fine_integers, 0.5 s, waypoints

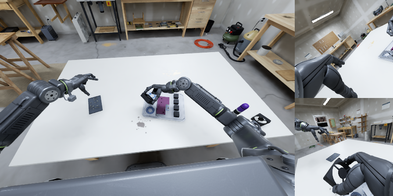R 477 -55 965, -40 66 -64, 85 52 1, 65, tips 13 4 105, 20 82 106, 5 79 105, -9 36 47, -19 35 43. L 537 250 1027, 31 -22 -92, -83 40 -38, 79, tips 12 6 104, 20 -85 106, 5 -85 105, -8 -34 56, -18 -33 50. Base. Head -6 54. Camera 126 -7 1450, 58 -6 -81, -10 -99 0
47720,-5489,96475,-11279,-20323,-5459,6479,1267,354,10475,1973,8240,10639,537,7946,10527,-860,3628,4673,-1875,3536,4288,53749,25034,102749,-15475,25008,-5377,7880,1228,635,10425,2016,-8533,10560,506,-8477,10539,-809,-3375,5562,-1795,-3285,4995,0,0,0,-1036,9419

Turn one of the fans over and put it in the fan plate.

48522,-5926,93198,-9155,-24602,-3866,5010,1367,1353,10475,1973,8040,10739,535,7156,10509,-904,3568,4716,-1857,3540,4299,54233,25977,102690,-15686,24670,-4351,7920,1232,718,10421,2012,-8536,10584,503,-8492,10539,-808,-3375,5573,-1791,-3285,5002,-5,5,0,-1038,9432
